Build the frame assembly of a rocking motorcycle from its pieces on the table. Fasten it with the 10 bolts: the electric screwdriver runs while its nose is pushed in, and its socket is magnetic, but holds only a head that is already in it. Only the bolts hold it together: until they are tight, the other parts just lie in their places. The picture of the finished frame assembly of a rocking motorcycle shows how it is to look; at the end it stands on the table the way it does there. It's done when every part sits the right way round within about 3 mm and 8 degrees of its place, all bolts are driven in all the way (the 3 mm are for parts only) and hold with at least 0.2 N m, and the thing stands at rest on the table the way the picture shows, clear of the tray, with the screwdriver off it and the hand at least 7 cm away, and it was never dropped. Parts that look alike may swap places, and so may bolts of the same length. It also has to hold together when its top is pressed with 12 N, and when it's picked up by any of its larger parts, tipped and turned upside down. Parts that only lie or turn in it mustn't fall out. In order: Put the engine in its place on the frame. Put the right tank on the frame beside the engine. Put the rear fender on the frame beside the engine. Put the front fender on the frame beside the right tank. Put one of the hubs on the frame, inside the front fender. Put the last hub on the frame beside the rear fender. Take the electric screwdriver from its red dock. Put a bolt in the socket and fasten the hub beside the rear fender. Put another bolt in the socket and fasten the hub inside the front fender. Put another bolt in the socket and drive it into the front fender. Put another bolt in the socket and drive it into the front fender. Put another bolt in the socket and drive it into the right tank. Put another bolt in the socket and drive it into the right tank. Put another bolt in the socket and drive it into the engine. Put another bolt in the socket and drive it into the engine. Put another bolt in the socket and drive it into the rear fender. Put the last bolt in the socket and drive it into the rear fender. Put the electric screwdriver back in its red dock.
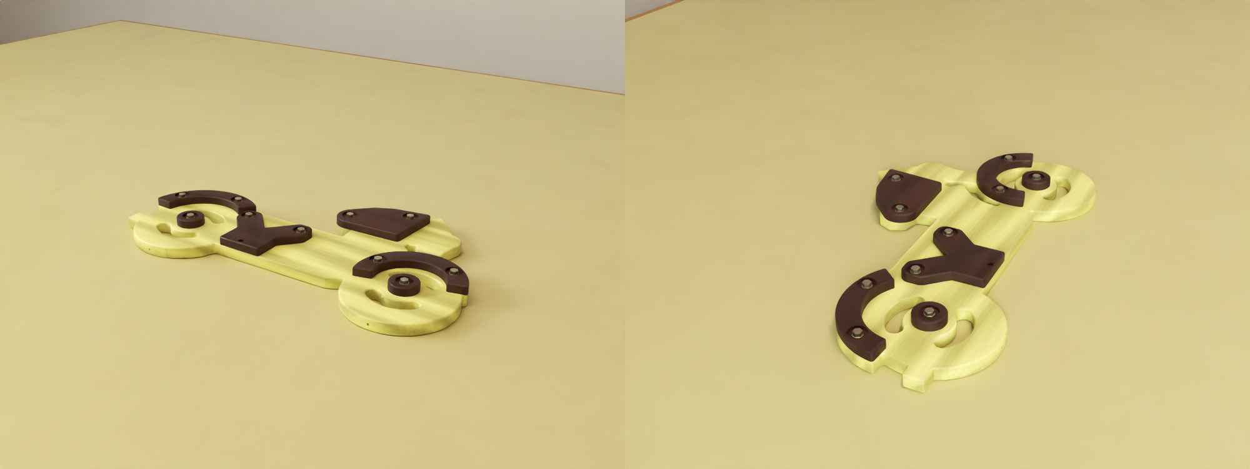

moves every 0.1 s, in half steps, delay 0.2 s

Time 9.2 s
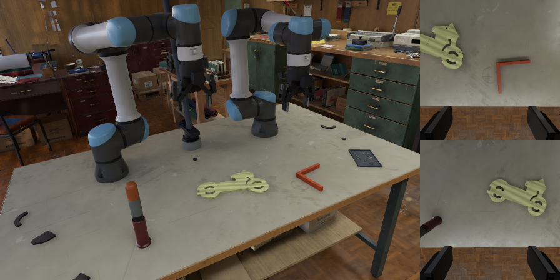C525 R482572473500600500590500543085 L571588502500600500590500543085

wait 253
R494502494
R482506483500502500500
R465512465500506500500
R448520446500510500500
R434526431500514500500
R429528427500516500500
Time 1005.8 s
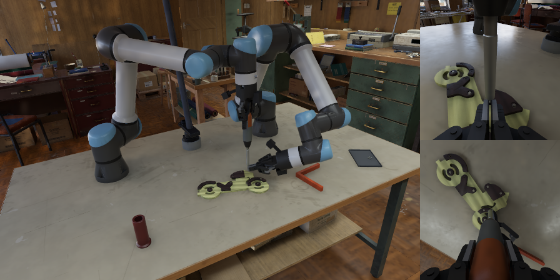C525 R526601502501600499540500592035 L530648501409534524525499597002

R500502500500492500500
R500502500500510500500
hold
hold
hold
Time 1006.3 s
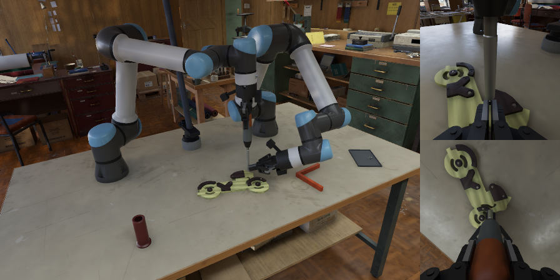C525 R527601502501600499527500596035 L530648501409535524525499597002

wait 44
R500500500500504500500
R500496500500514500500
R500494500500526500500
R500494500500532500500
R500496500500532500500
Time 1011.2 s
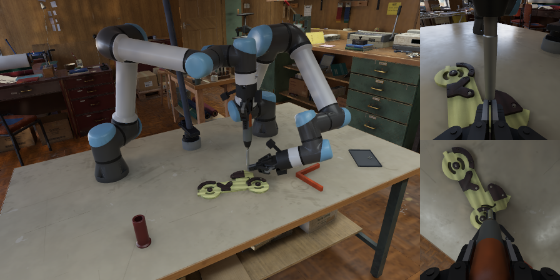C525 R526601502501600499537500593035 L530648501409534524525499597002

R500496500500532500500
R500498500500532500500
R502498499500530500500
R502498499500522500500
R500500500500494500500
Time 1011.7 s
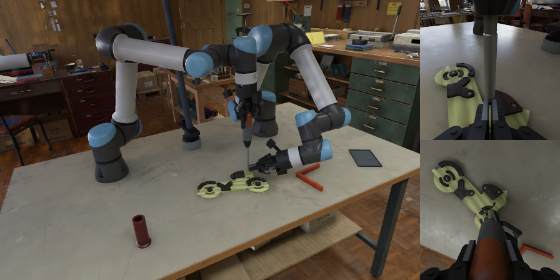C525 R526600502501600499561500579035 L530648501409534524525499597002

R500500500500464500500
R500500500500452500500
R500500500500450500500
R500500500500450500500
R500500500500450500500
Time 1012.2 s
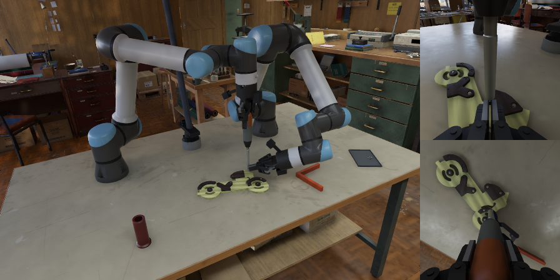C525 R527601502501600499539500592035 L530648501409534524525499597002

R500500500500450500500
R500498500500450500500
R500498500500450500500
R500498500500450500500
R500498500500450500500
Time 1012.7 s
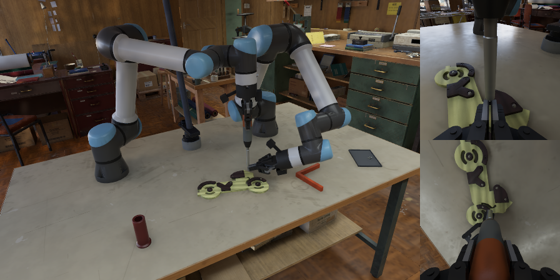C525 R527601502501600500493500600035 L530648501409534524525499597002

R500498500500450500500
R500498500500450500500
R500498500500458500500
R500498500500484500500
R500498500500508500500
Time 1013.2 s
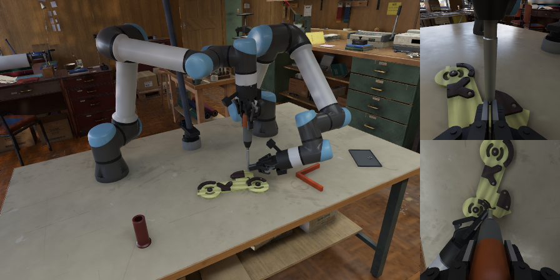C525 R527601502501600500450500587035 L530648501409534524525499597002

hold
R500500500
hold
hold
hold
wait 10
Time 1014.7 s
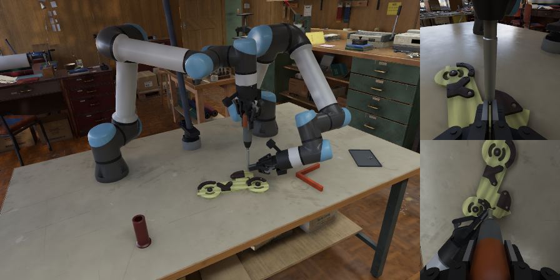C525 R527601502501600500453500588035 L530648501409534524525499597002

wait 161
L500500500500500500504
hold
hold
hold
hold
hold
hold
hold
R496498501 L502500499
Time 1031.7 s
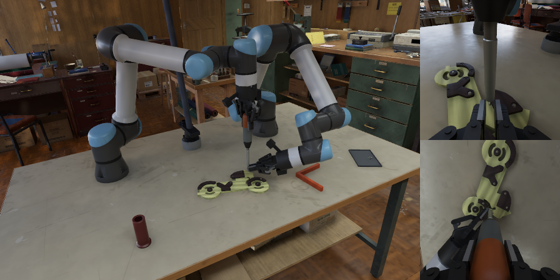C525 R527601502501600500453500588035 L530648501409534524525499597010

R484498503 L516500497
R467500503 L523502494498502494500
R441508493 L501512496493510479500
R420518481 L469522496488516464500
R408524472 L449528500485520455500
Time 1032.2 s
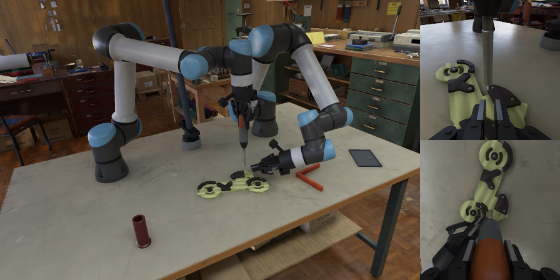C525 R519603502501600500453501588035 L532649500412541525528500596010

R407528470 L448530503484520453500
R420528475 L463530502487514467500
R439528481 L482532502492506482500
R463524489 L492528503
R485516494 L498518501499500496500
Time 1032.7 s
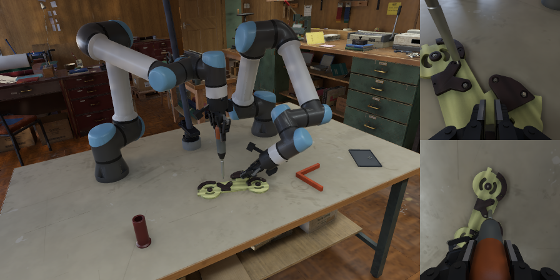C525 R499610495502600500453501588035 L523656500433567530541500591010

R497506499 L500510500
hold
hold
R500498500
hold
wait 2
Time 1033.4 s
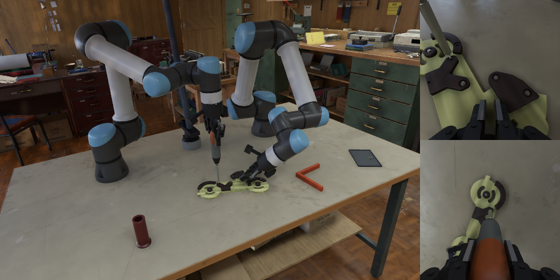C525 R495613494501600500453501588035 L522658500434569530541500591010

hold
hold
hold
hold
hold
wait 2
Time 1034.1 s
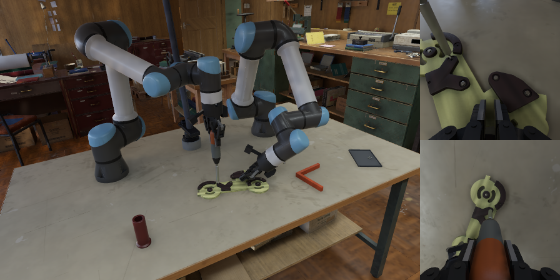C525 R495613494501600500453501588035 L522658500434569530541500591010

hold
hold
hold
hold
hold
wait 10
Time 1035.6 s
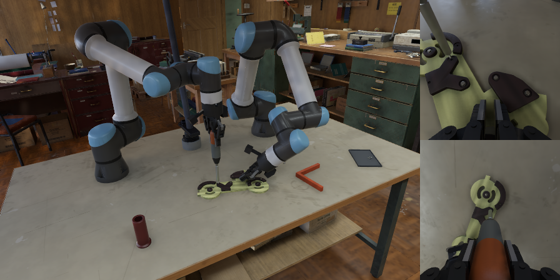C525 R495613494501600500453500588035 L522658500434569530541500591010

hold
hold
hold
hold
hold
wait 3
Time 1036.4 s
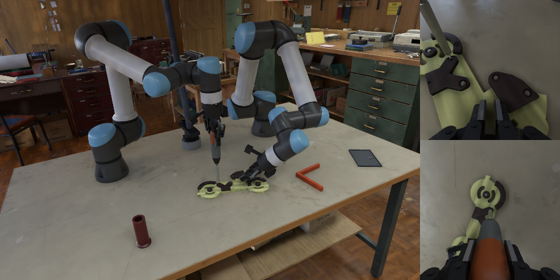C525 R495613494501600500453501588035 L522658500434569530541500591010

hold
hold
hold
hold
hold
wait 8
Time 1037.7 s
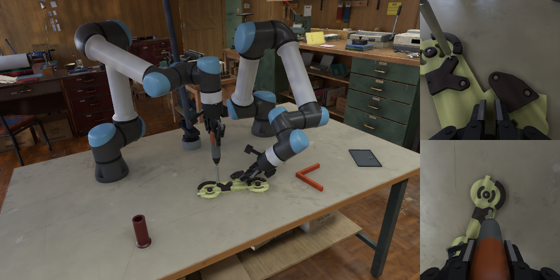C525 R495613494501600500453501588035 L522658500434569530541500591010

hold
hold
hold
hold
hold
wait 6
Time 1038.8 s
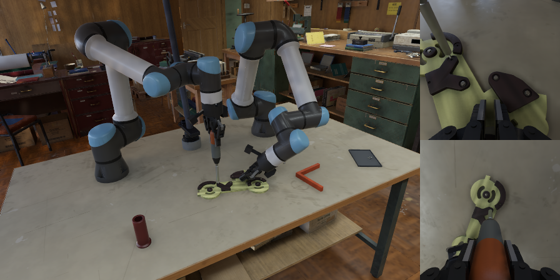C525 R495613494501600500453500588035 L522658500434569530541500591010

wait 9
R500500500
R500504500
R500508500
R502508499
R502504499
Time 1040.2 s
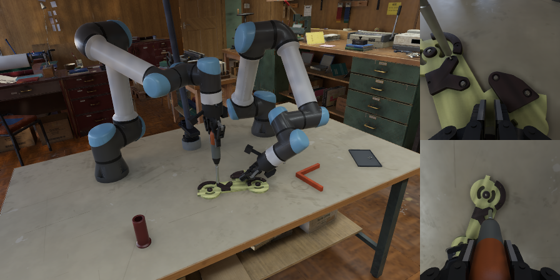C525 R495614494501600500453500588035 L522658500434569530541500591010

hold
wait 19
R500500500
R500502500
R500504500
R501504497
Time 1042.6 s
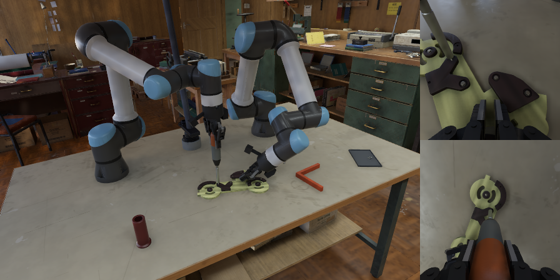C525 R496615494501600500453500588035 L522658500434569530541500591010

hold
R502500499
R499500503
R497500503
hold
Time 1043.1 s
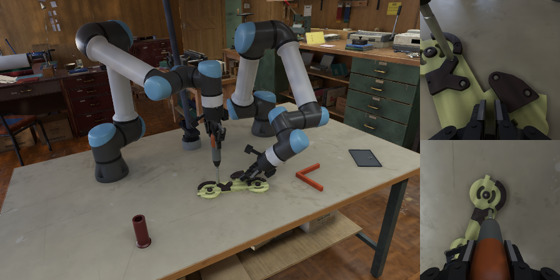C525 R496616494501600500453500588035 L522658500434569530541500591010

R497502499
R499502498
R501502497
R502504499
R500506500
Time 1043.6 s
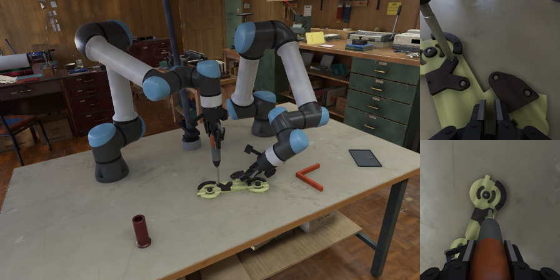C525 R495616494501600500453500588035 L522658500434569530541500591010

R498506501
R500506500
R500508500
hold
hold
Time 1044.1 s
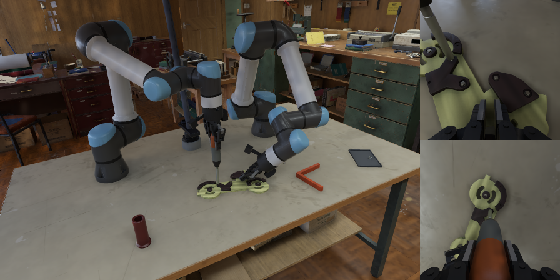C525 R496617494501600500453500588035 L522658500434569530541500591010

hold
hold
hold
hold
R500506500
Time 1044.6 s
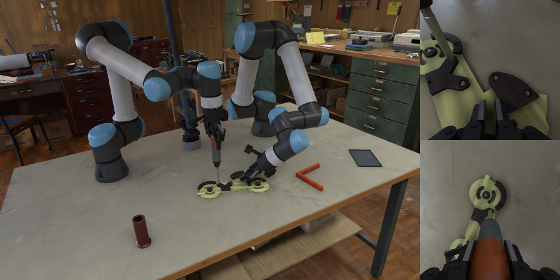C525 R496617494501600500453500588035 L522658500434569530541500591010

hold
hold
R500506500
hold
R498506501
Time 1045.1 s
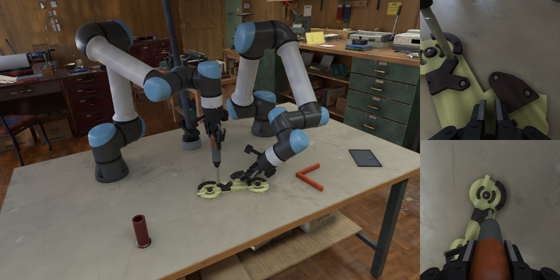C525 R496617494501600500453500588035 L522658500434569530541500591010

hold
hold
hold
hold
R500506500
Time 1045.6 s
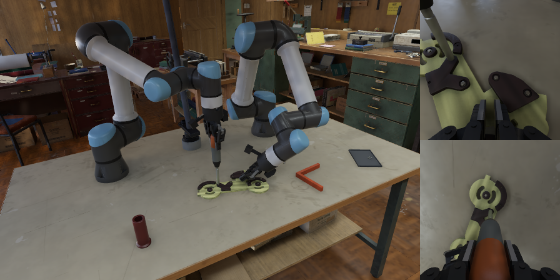C525 R496617494501600500453500588035 L522658500434569530541500591010

hold
hold
R500506500
hold
hold
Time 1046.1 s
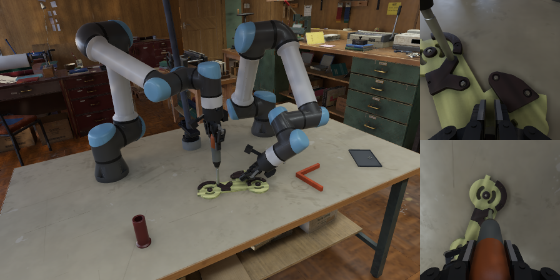C525 R496617494501600500453500588035 L522658500434569530541500591010

hold
R500506500
hold
hold
R498506501
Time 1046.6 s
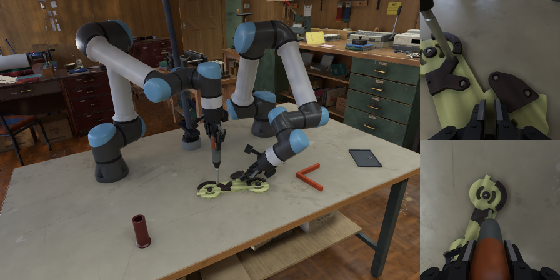C525 R496617494501600500453500588035 L522658500434569530541500591010

hold
hold
hold
hold
R500506500
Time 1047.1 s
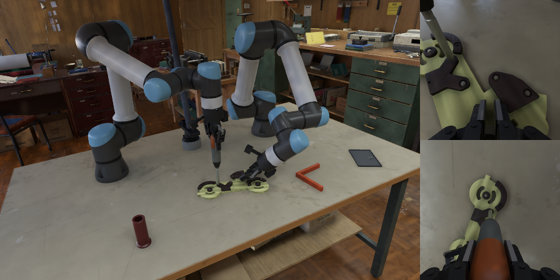C525 R496617494501600500453500588035 L522658500434569530541500591010

hold
hold
hold
hold
R500506500
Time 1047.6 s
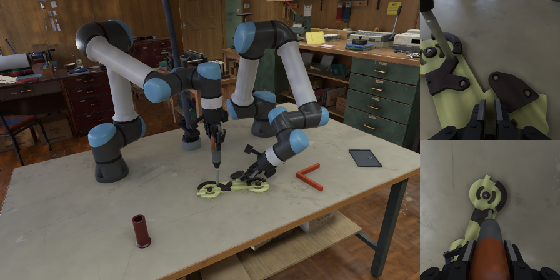C525 R496618494501600500453500588035 L522658500434569530541500591010

R500506500
hold
hold
hold
hold
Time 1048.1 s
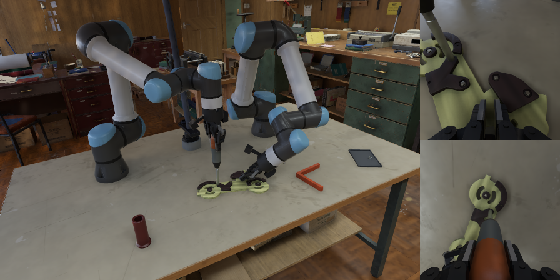C525 R496618494501600500453500588035 L522658500434569530541500591010

hold
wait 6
R500502500
R500496500
R500496500
hold
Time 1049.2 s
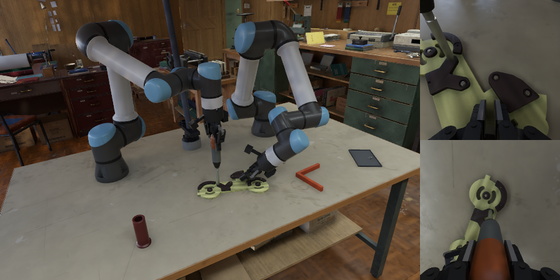C525 R496617494501600500453500588035 L522658500434569530541500591010

R500498500
hold
hold
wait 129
R500496500
R500488500
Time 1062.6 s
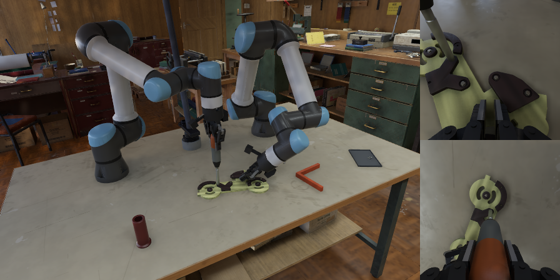C525 R496617494501600500453500588035 L522658500434569530541500591010

R500478500500502500500
R502470499500504500500
R509464501500514500500 L500504500
R527450504500534500500 L500488500
R542444507500552500500 L511466502503494495500
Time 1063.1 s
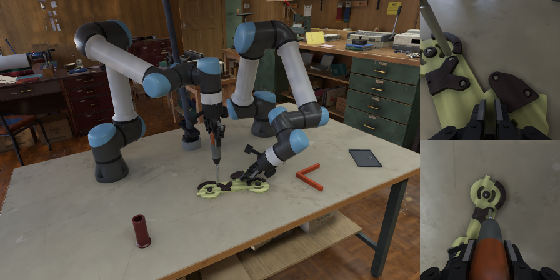C525 R496611494501600500458501591035 L522658500434569530541500591010

R556448509500562500500 L534446507505488490500
R559456512500562500500 L561444511508482487500
R554466509500552500500 L580456517511478483500
R544474506500538500500 L592474524513476483500
R533482504501524497500 L598486526513472481500
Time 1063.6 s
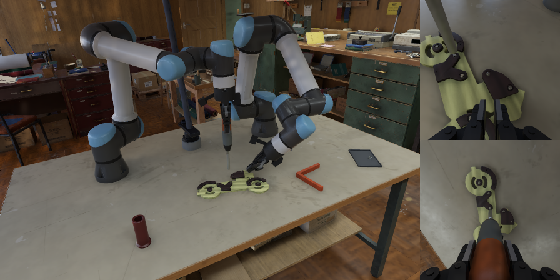C525 R510599497500600499508501600035 L534647503438574526529491595010

R520488504501512497500 L599494525514470478500
L599498525516468478500
L601502525516466478500
L601502523516464478500
R500498500 L599502523516464478500
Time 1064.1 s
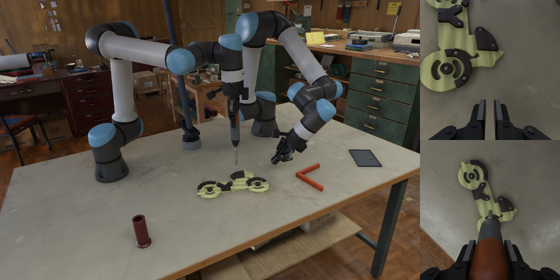C525 R515597497501600499520500598035 L561645509446582518497477597010

L599500525515462476500
L599500525515460476500
L599502523515458476500
L599502523517456475500
L597502524515456476500
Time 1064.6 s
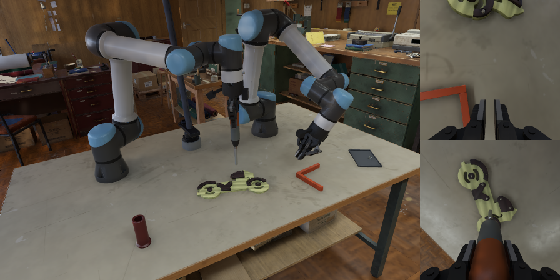C525 R515597497501600500520500598035 L587645515458590511457469585010

L599502525515456476500
L598502526516454478500
L598500526514454478500
L599500525513456477500
L601502523513456477500
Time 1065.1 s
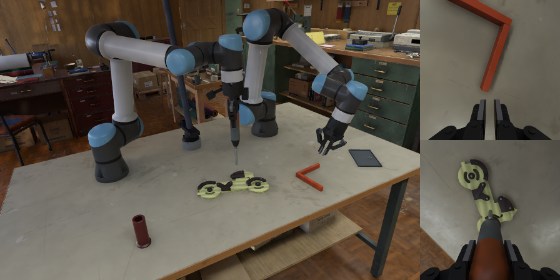C525 R515597497501600499520500598035 L614645522473596509421472554010

L601502523512456479500
L602502527510458480500
L600502527510460480500
L602506527511460482500
L599510525509462482500
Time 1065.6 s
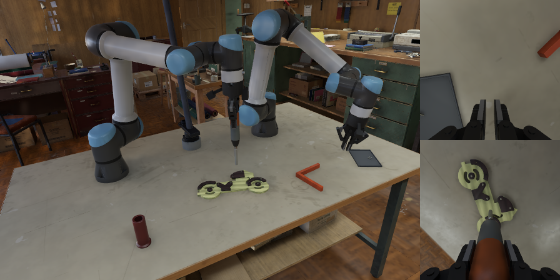C525 R515597497501600499520500598035 L641645529487599511402485516010

L595516525507466483500
L580522519506474487500
L560528514505480490500
L537530509504486492500
L516524503503492495500
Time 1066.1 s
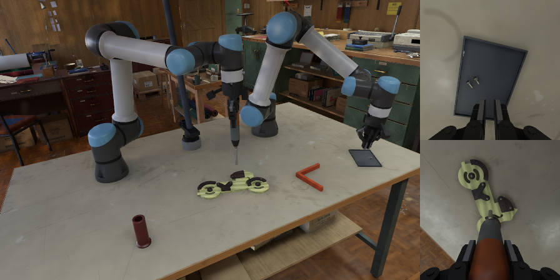C525 R515597497501600499520500598035 L663650534495599514401497487010

L504512501
hold
hold
hold
hold
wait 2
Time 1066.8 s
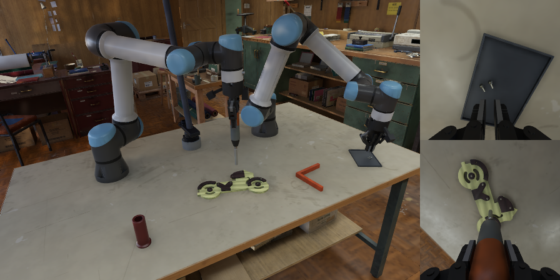C525 R515597497501600499520500598035 L665653535497599515401500484010

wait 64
L500500500500500500496
L501500497504508499500
L501502497508518497500
L501504497515536493500
L503506497520554491500
L503508495526566489500
L504508494530572488500
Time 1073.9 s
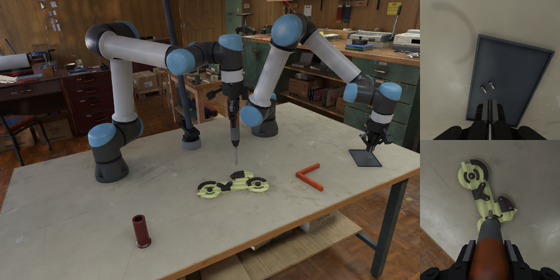C525 R515597497501600499520500598035 L666653534504597523400503503002

L503506495530574488500
L503506497530572488500
L503510497526564489500
L501516497520548491500
L502516499513530494500
